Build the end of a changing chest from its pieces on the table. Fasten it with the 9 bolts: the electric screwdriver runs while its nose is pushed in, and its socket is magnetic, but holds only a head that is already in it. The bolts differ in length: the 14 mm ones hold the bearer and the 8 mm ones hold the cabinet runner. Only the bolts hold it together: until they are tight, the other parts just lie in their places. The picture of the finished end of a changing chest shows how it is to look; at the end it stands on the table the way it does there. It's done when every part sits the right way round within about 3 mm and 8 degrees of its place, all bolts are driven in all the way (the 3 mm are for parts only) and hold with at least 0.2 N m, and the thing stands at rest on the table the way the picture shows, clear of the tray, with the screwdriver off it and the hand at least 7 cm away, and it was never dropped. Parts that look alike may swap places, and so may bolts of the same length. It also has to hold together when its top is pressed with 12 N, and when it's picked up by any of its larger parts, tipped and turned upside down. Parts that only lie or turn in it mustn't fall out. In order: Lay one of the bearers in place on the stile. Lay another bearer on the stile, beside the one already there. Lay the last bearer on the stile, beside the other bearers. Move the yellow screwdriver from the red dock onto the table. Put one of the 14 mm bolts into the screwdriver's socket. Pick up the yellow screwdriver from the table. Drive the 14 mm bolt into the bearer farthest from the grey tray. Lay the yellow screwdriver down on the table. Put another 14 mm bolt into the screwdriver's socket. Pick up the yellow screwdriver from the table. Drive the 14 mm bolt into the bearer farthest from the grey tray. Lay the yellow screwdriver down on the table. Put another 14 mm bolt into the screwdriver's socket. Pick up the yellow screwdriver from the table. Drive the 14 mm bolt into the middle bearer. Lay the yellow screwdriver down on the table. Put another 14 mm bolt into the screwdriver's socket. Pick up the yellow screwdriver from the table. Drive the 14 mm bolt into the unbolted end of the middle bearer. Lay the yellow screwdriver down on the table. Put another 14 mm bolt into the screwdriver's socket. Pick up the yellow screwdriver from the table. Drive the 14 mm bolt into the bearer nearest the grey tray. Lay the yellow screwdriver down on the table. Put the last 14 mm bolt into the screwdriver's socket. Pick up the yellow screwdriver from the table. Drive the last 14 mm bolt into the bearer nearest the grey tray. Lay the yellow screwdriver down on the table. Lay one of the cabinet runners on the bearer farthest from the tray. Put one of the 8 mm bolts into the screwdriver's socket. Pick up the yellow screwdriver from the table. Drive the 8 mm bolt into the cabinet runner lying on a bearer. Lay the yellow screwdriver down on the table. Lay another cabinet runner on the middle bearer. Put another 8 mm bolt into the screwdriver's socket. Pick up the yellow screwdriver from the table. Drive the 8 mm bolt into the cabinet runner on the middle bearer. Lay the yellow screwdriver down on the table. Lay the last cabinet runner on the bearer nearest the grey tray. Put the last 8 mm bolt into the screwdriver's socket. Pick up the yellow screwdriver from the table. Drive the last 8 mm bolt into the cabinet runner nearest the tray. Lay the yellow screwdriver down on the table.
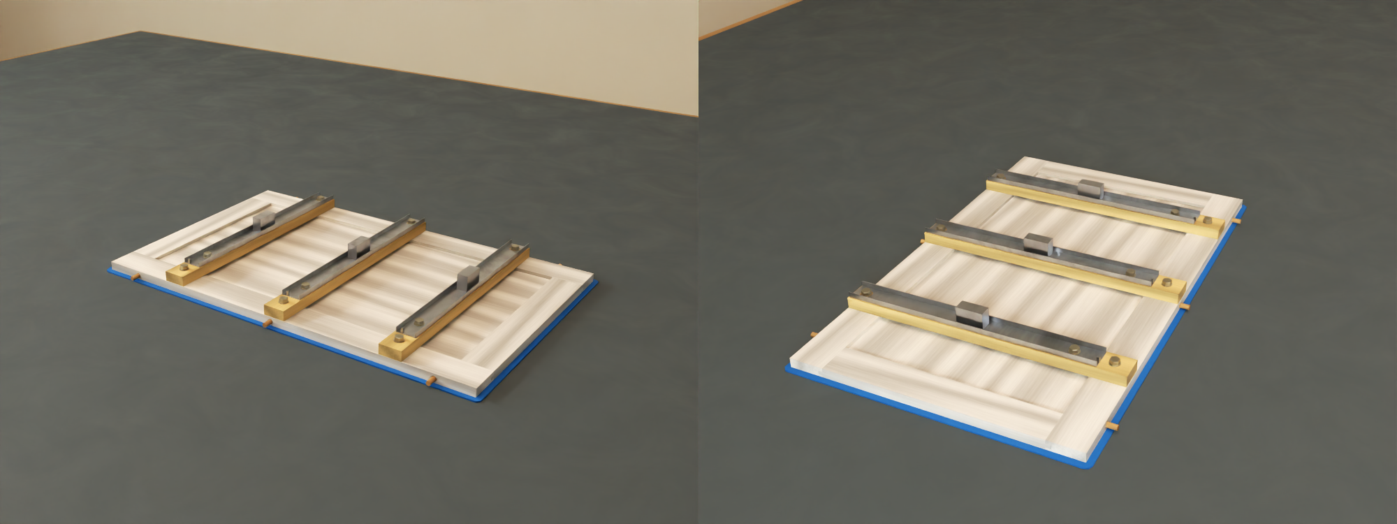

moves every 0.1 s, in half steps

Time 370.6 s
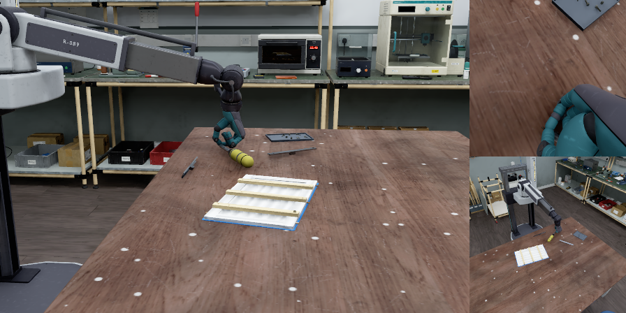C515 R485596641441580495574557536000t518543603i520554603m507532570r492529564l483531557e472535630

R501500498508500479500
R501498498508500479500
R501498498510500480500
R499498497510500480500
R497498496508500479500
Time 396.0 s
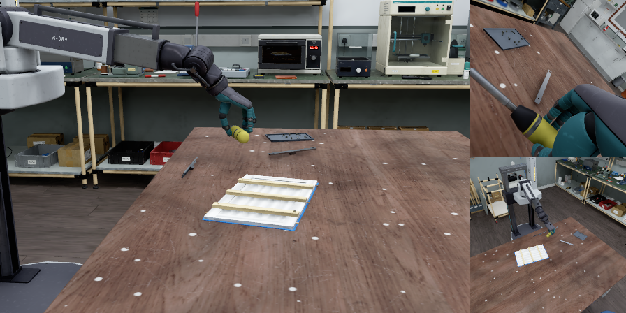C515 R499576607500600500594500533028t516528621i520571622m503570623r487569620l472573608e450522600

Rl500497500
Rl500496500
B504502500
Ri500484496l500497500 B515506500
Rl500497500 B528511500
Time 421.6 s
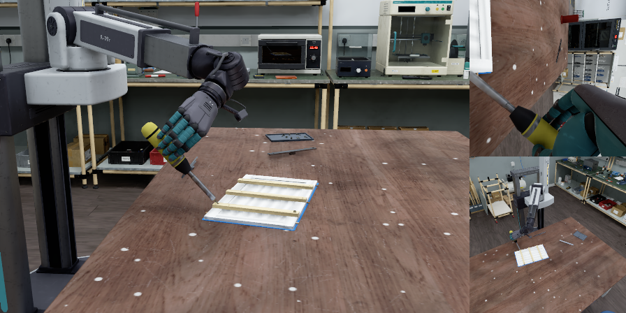C515 R464566511428569497508504400028t515527621i521571623m504570623r488570620l472567608e478523556

Rr500497499
R502500501t500522492
R501500498
R502500496
Rr500498500
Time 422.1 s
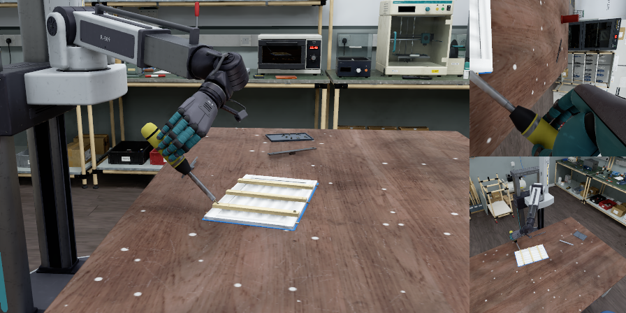C515 R464566510428569497508504400028t516527621i521571623m504570623r488570619l472567608e478523556

hold
hold
Rr500497499
hold
hold
Rr500498500
hold
hold
Rr500497499
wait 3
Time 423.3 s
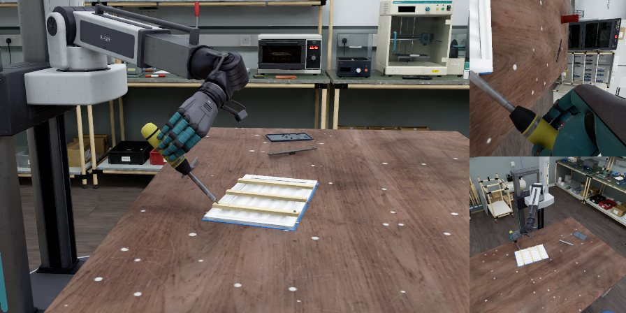C515 R464566510428569497508504400028t516527621i521571623m504570623r488570619l472567608e478523556

Rr501498500
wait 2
Rt499522492
Rr500497499
R504496502499502502500
R509494505499502506500
R516490504499500511500r500498500
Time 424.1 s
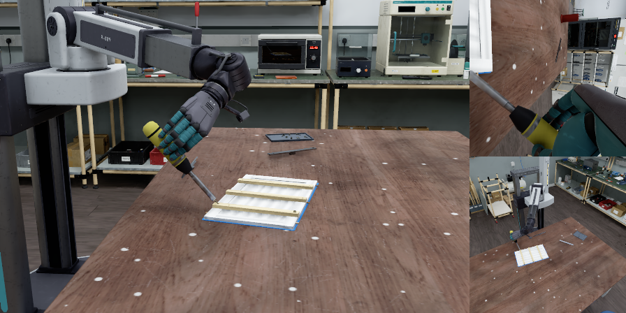C515 R465565511426567498507504400028t516527621i521571623m504570623r488570619l472567608e479524556

R524488501500500518500
R530486499499500524500
R535486502499500529500r500497499
R539486502499500529500
R542486501500500531500
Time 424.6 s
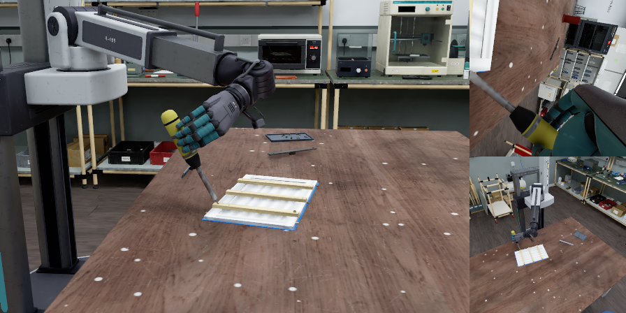C515 R472561511414550497506505400028t516527621i521571623m504570623r488570620l472567608e493527556

R544488502499500533500
R545490500499500533500r500498500
R545492500499500533500
R542496501500500531500
R539498502501500530500r500497499
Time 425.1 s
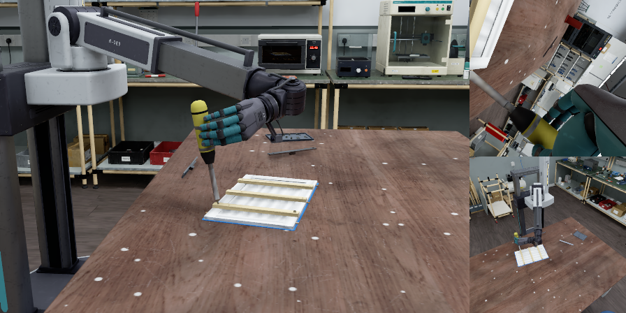C515 R484558511402520497504505400028t516527621i521571623m504570623r488570620l472567608e510537555

R535498502500500527500
R529500501500500522500
R524500501500500518500
R518500500498500513500r500498500
hold
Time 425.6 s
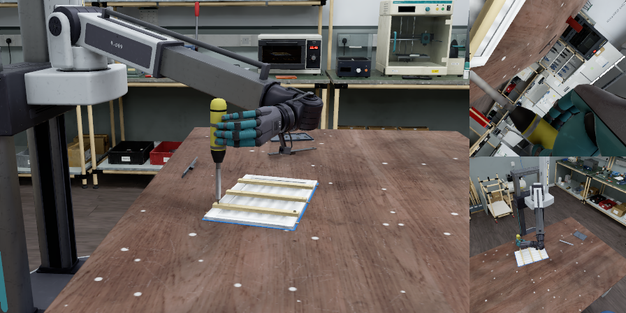C515 R490558511400504497503506400028t516527621i521571623m504570623r488570619l472567608e519544554

R502498501
Rr500497499
Ri499492499
hold
hold
Rr501498500
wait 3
Rr500497499
hold
hold
Rr500498500
hold
hold
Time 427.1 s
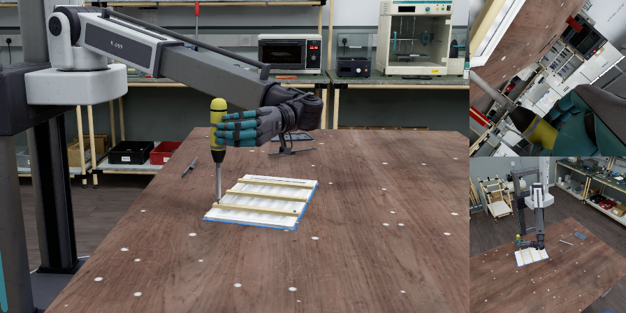C515 R490558512400503497503505400028t516527621i521571623m504570623r488570620l472567608e519545554

Rr500497499
hold
R500498500502500501500
Rr500498500
hold
R502502501i500492498
R502506501r500497499
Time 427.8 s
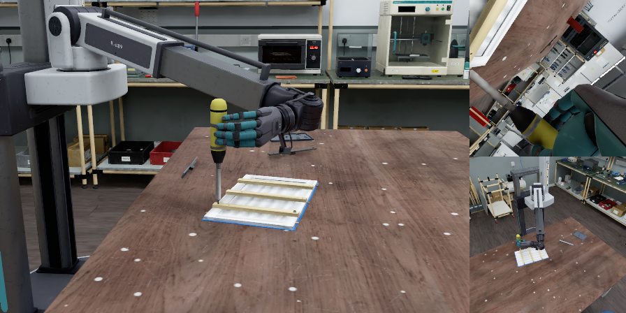C515 R490558511400503497503506400028t516527621i521571623m504570623r488570620l472567608e519545554

R502506501
R501506503
Rr500498500
R500500500
hold
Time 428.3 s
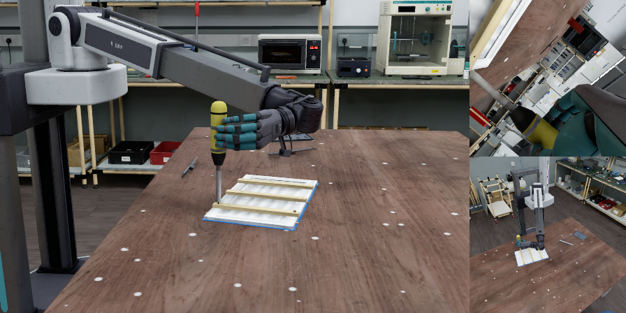C515 R490559512400503497503506400028t516527621i521571623m504570623r488570620l472567608e519546554

hold
Ri500493499r500497499
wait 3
Rr500498500
hold
hold
Rr501497499
hold
hold
Rr500498500
hold
R502500501t501530487i499487498m500483494r500497499
R502502501t502535483i499484496m500482492r500495499l500499500
R500504500t502536482i500483496m501480492l500498500
hold
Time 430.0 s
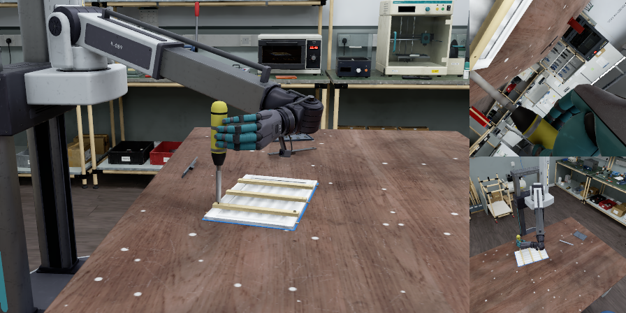C515 R490560512400503497503506400028t515528621i520571623m503569623r488569619l472566608e519546554

hold
R502504501
Rt503537482
hold
R502504501
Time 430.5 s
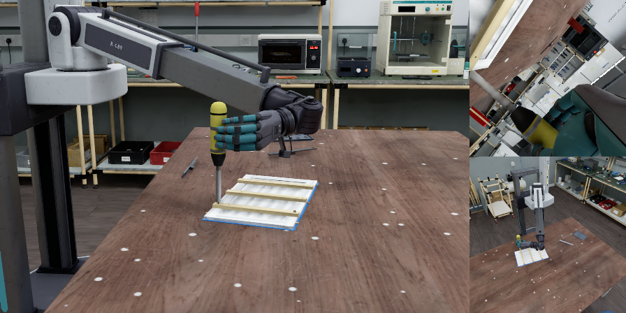C515 R490560512400503497503506400028t515527621i521571623m504569623r488569620l472565608e519547554

hold
hold
R501504498
hold
hold
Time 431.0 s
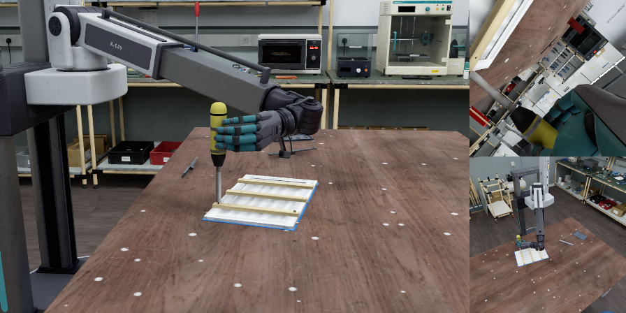C515 R490560512400503497503506400028t515527621i521571623m504569623r488569620l472565608e519547554

R502504501
hold
Rr501495499
R500504500
hold
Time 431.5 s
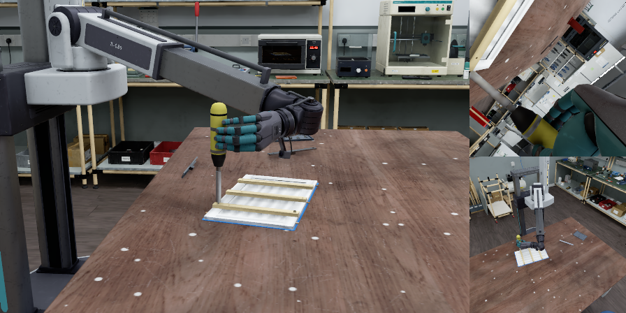C515 R490560512400503497503506400028t515527621i521571623m504569623r488569620l472565608e519547554

Rr500495499
R503504499
Rl501500500
R502504501
hold
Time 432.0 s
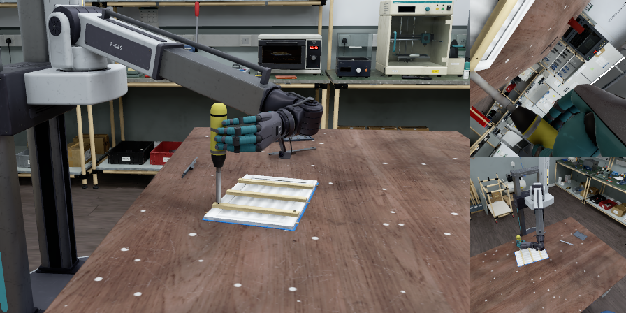C515 R490561512400503497503506400028t515527621i521571623m504569623r488569620l473565608e519547554

hold
R501506498
Rt504537481
R502504501
R502502501
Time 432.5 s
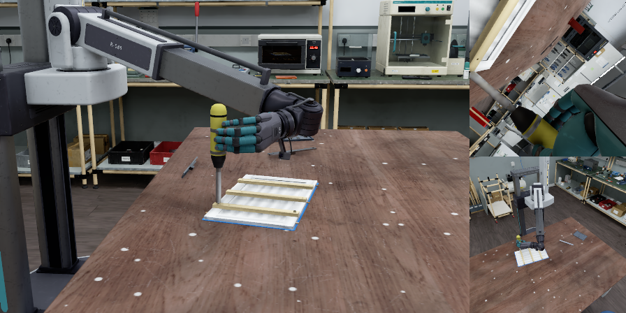C515 R490561512400503497503506400028t515527621i521571623m504569623r488569620l473565608e519548554

hold
hold
R502504501
hold
hold
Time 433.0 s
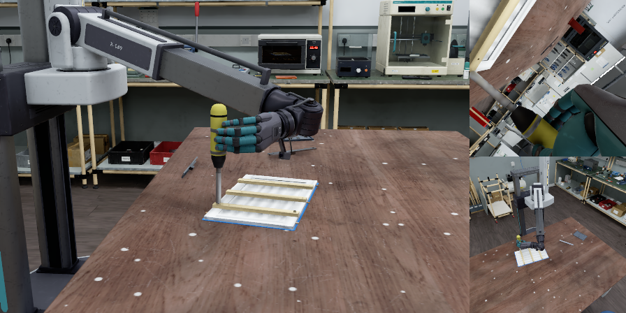C515 R490561512400503497503506400027t515527621i521571623m504569623r488569620l473565608e519548554

hold
hold
R501504498
hold
hold
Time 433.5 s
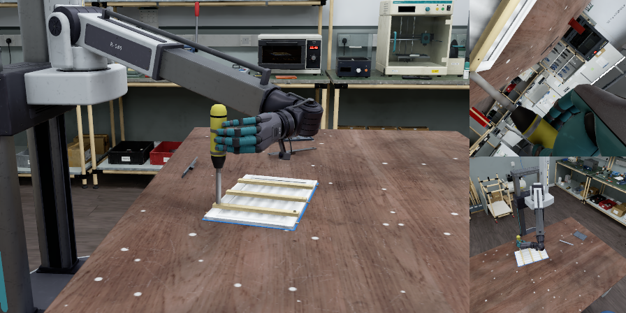C515 R490561512400503497503506400027t515527621i521571623m504569623r488569620l473565608e519548554

R502504501
hold
hold
hold
hold
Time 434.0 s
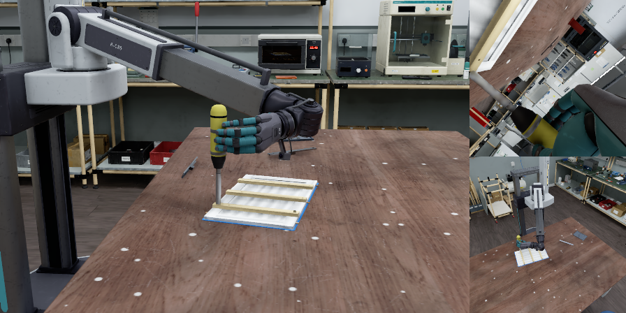C515 R490561512400503497503506400028t515527621i521571623m504569623r488569620l473565608e519548554

hold
Ri499486497
Ri499485497
hold
Rt503534484i500486497m500482493
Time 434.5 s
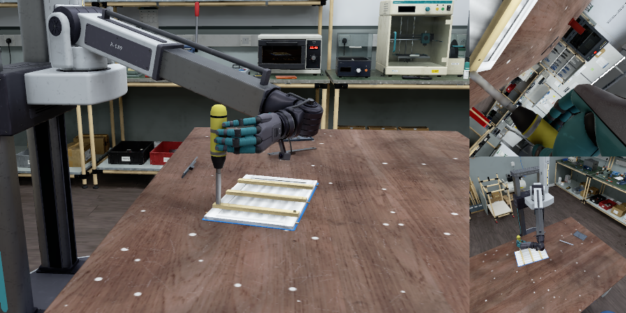C515 R490561512400503497503506400028t515527621i520571623m504569623r488569620l473565608e519548554

R501500498t502531486i500488498
R500496500499500497500t502529488i501489498m501483494r501496499
R496494500498500495500t502528488i501490498m501484494
R487494500499500488500t502527489
R474494498502500479500t501526489i500491498r500497499l499500500
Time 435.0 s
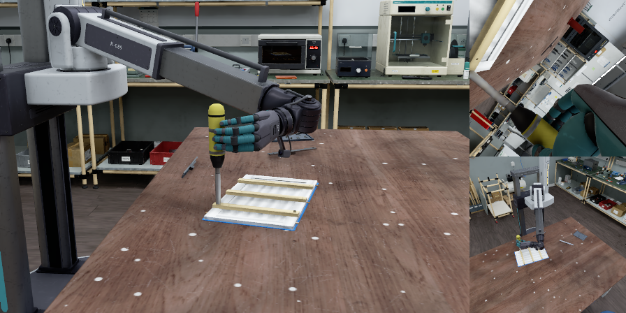C515 R489561512400507497503506400028t516527621i521571623m503569623r488569620l473565608e517545554

R465494498501500471500t501525490
R460494500500500469500m501485494
R460496500498500468500
R461500498498500468500t500524491
R464500500499500470500i499492499m501485495r500498500
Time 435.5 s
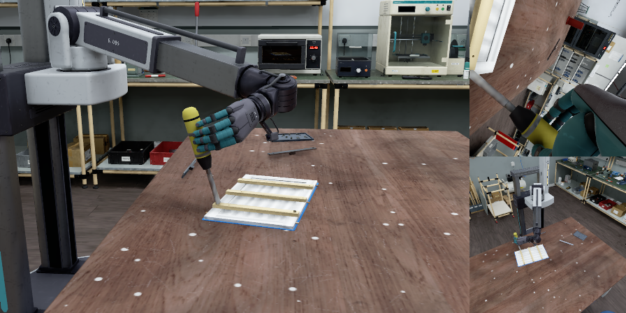C515 R479562511406535497505506400028t516527621i521571622m503569623r488569619l472565608e503534555

R469500500499500475500
R478498500500500482500
R491488500500500491500i500490499r500497499
R498480499t498523491i500489498
R500478500
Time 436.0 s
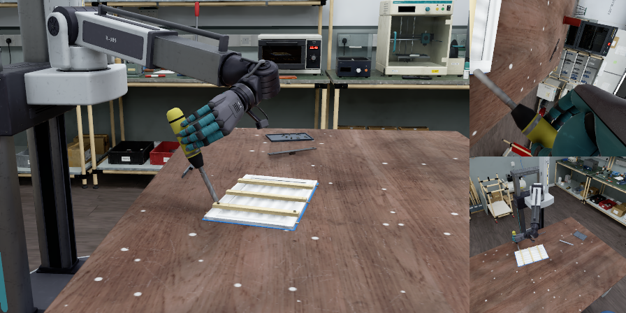C515 R474561511412548497506505400028t517528621i520572623m503569623r488568620l472565608e495527555

R500480500r500498500
hold
hold
Rt497523491r500497499
hold
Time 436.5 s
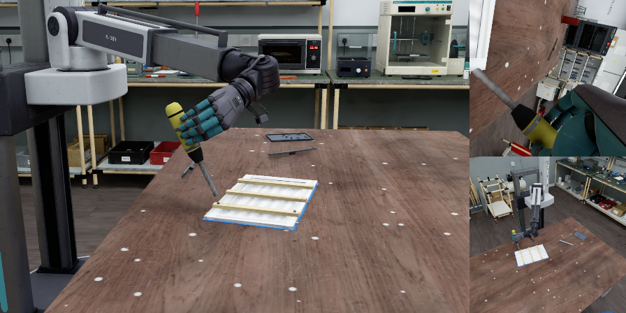C515 R474558511412548497506505400028t517527621i520572623m503569623r488568620l472565608e495525555

hold
hold
Ri501490499r501498500
Rt497523491
B496505500
Rt496523491i500490498r500497499 B488515500
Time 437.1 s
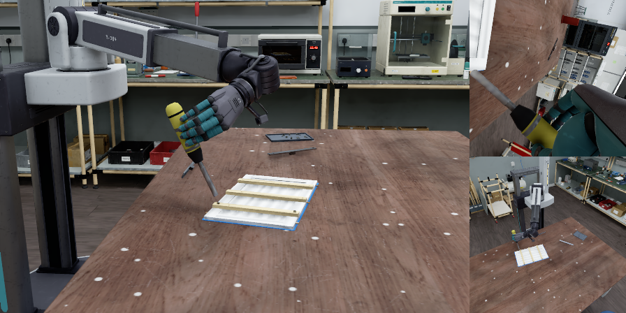C515 R474558511412548497506505400028t516527621i521572623m503569623r488569620l472565608e495525556

R500494504r500496499 B480525500
B473532500
Rr500497499 B469537500
Ri500491498 B467540500
B467539500
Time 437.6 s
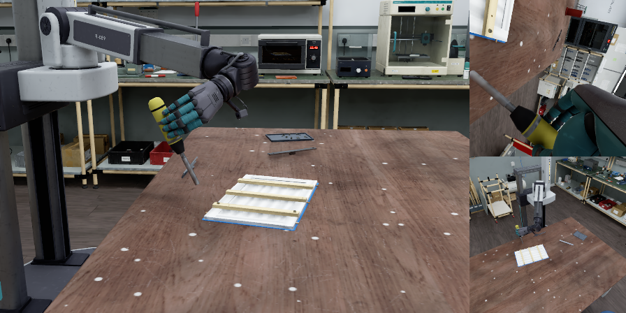C515 R462558528412548497506505400028t515527621i521571623m503569623r488569620l472565608e482525575

B469536500
B475530501
Ri500492499 B483522501
B491511500
Rt498524491
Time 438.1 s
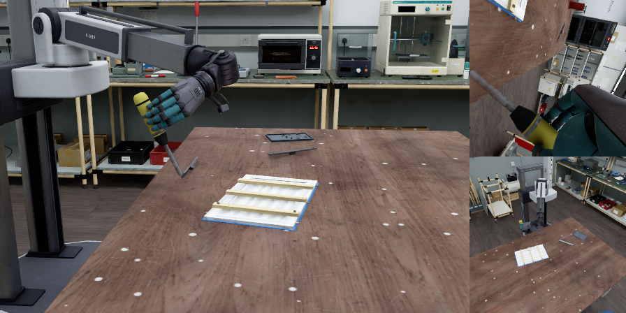C515 R451557546412548497506505400028t515527621i521571623m503569623r488569620l472565608e473525589

Ri500491499
hold
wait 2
Rr500497499
hold
hold
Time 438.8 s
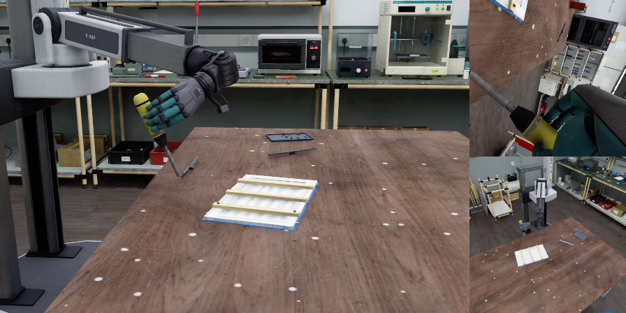C515 R451558545412548497506505400028t515527621i521571623m503569623r488569619l472565608e472525589

Rr500498500
hold
hold
Rr501497499
R504492505501498498500
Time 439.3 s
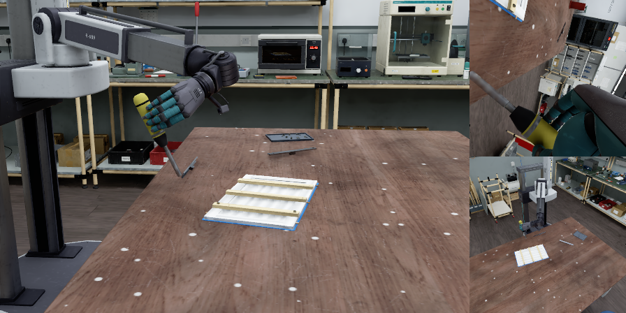C515 R451558545412548497506505400028t515527621i521571623m503569623r488569620l472565608e472525589

R508484511500492496500i499491498
R512472520499486493500
R519462530502478487500m502485494r500498500
R525468535504472484500t499524491
R525484540504470484500
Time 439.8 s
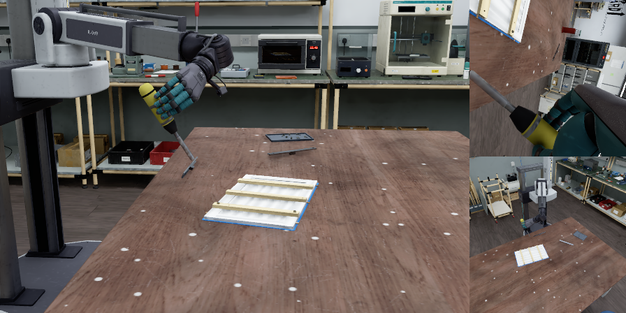C515 R456551551420557482525505403028t515527621i520571623m505569623r488569620l472565608e468516599

R527498540504468484500i500492499r500497499
R527506539505468482500
R526510538506470483500
R526512538508470484500
R526512538508468484500r500498500
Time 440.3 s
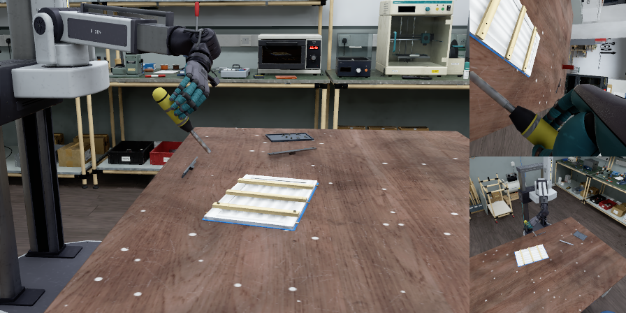C515 R463554561437569465553505415028t515527621i520571623m505569623r488569619l472565608e458513613

R524514537510468485500
R522514536513468484500
R525514535513468484500r500497499
R525514535512470486500
R525516535514470487500
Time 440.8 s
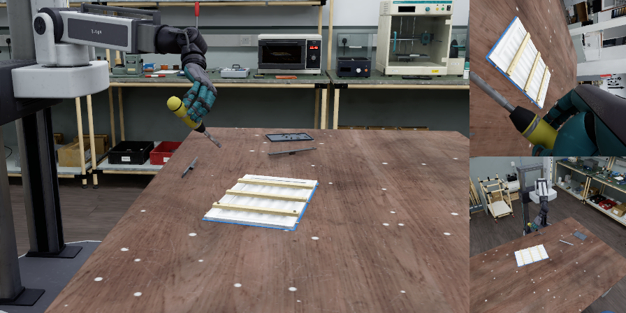C515 R470558570458580457575504434028t515527621i520571623m505569623r488569619l472565608e448513621

R525518535515468488500
R526518533515468488500r500498500
R526518533514468489500
R526518533516470490500t500524491
R526518533518468491500r500497499
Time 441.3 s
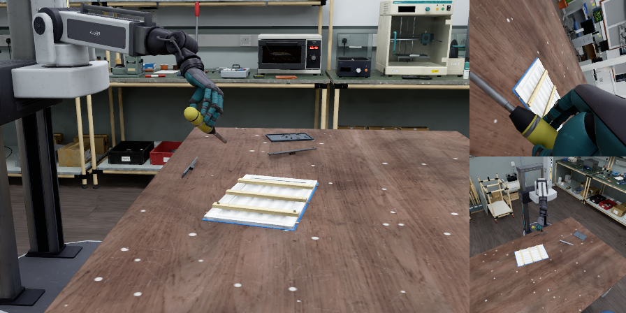C515 R478564580479589459591503460028t515527621i520571623m505569623r488569620l472565608e442514623

R527518532518468491500
R525518531517470493500
R526520533519468494500r500498500
R526520533519468494500
R528520532520468497500
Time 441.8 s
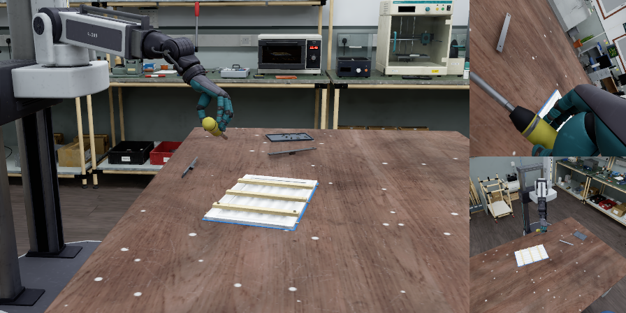C515 R485569589494595470599502488028t515527621i520571623m505569623r488569620l472565608e440516619

R527522530519468498500
R527522530519468498500r500497499
R527522532521470499500
R528522532521468499500
R531526532520468501500
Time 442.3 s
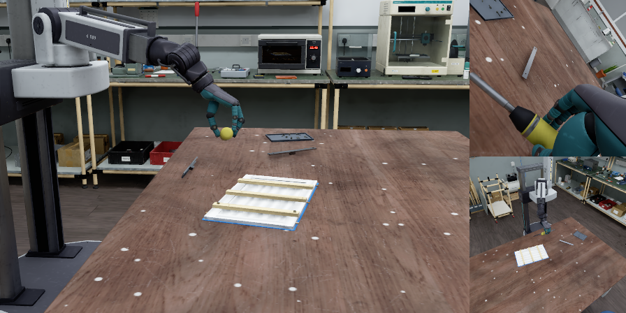C515 R491575597501599483599502515028t515527621i520571623m505569623r487569619l472565608e445520613

R531532532521468504500r501498500
R531538532521468504500
R529544531518468505500
R526546529518472505500
R521544524513478505500r500497499
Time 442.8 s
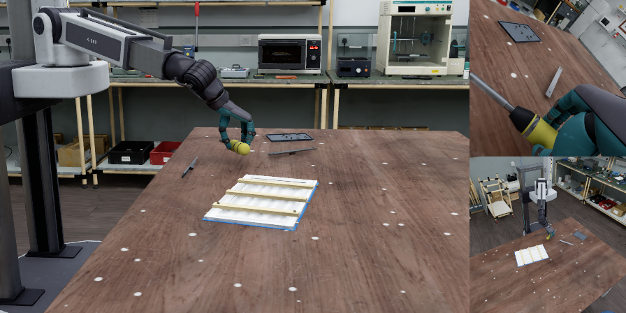C515 R499587607499600501590500544028t515527621i520571623m505569623r488569620l472565608e456530606

R512536515510486503500
R506524505m500485494
R502512501r500498500
hold
hold
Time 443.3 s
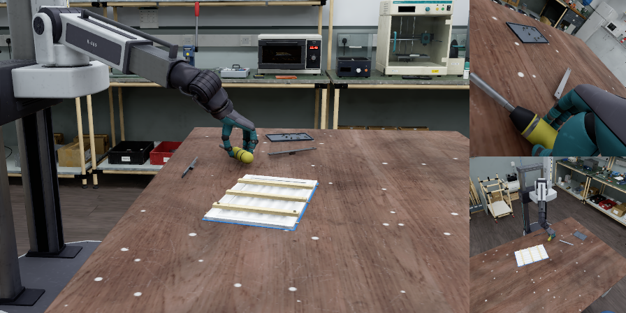C515 R500592608498600504588500547028t515527621i520571623m504569623r488569620l472565608e459535605

Rr500497499
Ri501491498
hold
Rr500498500
Ri500492499
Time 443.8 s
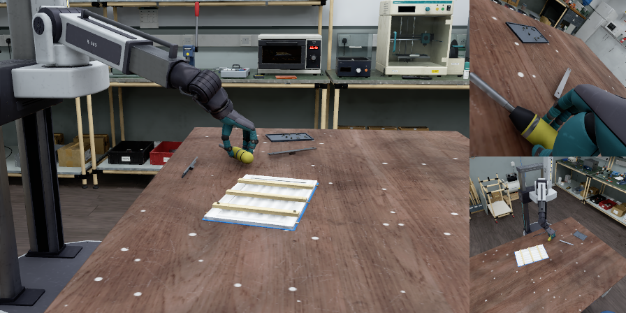C515 R500592608498600504588500547028t515527621i521571623m504569623r488569620l472565608e459535605

Rt501525490
Rr500497499
hold
hold
hold
Rr500498500
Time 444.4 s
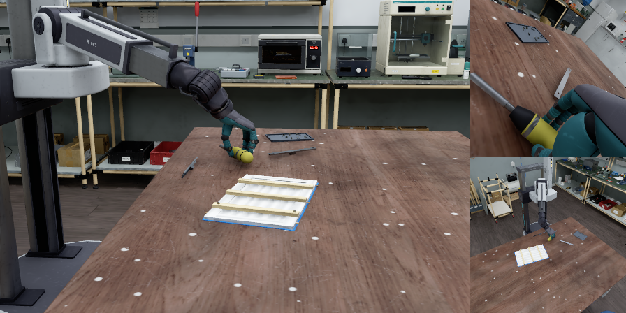C515 R500592608498600504588500547028t516527621i521571623m504569623r488568619l472565608e459535605

hold
hold
Rr501497499
hold
hold
Rr500498500
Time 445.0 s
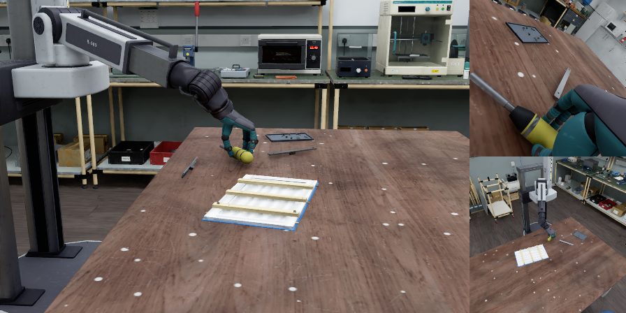C515 R500592608498600504588500547028t516527621i521571623m504569623r488568619l472565608e459535605

R503502499502498501500
R503504499
R503504499504498502500r500497499
R500502500
R501504498504500502500
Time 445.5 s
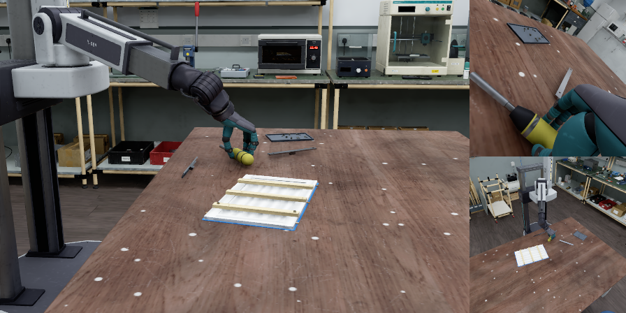C515 R500593608497600506587500549028t516527621i521571623m504569623r488568620l472565608e460537603

R501504498504500502500r500498500
R503504499504498502500
hold
R500498500500500500500r500497499
hold
